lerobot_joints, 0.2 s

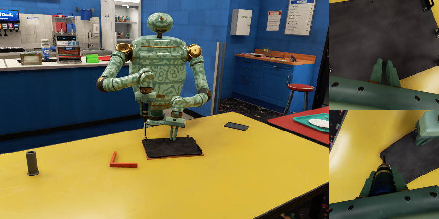R joints 58 28 -56 102 111 -139 -49, 465 -142 180, 2 -1 -100, 33 94 0, 36. L joints 37 12 -56 87 47 -86 -129, 493 16 30, 37 -21 -91, -49 -87 0, 11. Torso joints 354. Base. Camera 1896 -332 661, -93 19 -30, 19 98 3
{"right_j1.pos": 58.4, "right_j2.pos": 27.8, "right_j3.pos": -55.7, "right_j4.pos": 102.2, "right_j5.pos": 110.7, "right_j6.pos": -138.8, "right_j7.pos": -48.8, "right_grip.pos": 33, "left_j1.pos": 37.2, "left_j2.pos": 12.1, "left_j3.pos": -56.4, "left_j4.pos": 87.3, "left_j5.pos": 46.5, "left_j6.pos": -86.3, "left_j7.pos": -129.0, "left_grip.pos": 10, "t1.pos": 353.6, "forward.pos": 0.0, "left.pos": 0.0, "turn_left.pos": 0.0}

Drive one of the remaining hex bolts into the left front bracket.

{"right_j1.pos": 57.7, "right_j2.pos": 27.5, "right_j3.pos": -55.3, "right_j4.pos": 101.5, "right_j5.pos": 109.5, "right_j6.pos": -138.3, "right_j7.pos": -50.0, "right_grip.pos": 0, "left_j1.pos": 37.1, "left_j2.pos": 12.1, "left_j3.pos": -56.5, "left_j4.pos": 86.9, "left_j5.pos": 46.6, "left_j6.pos": -86.0, "left_j7.pos": -129.2, "left_grip.pos": 10, "t1.pos": 353.5, "forward.pos": -0.2, "left.pos": 0.1, "turn_left.pos": 0.0}
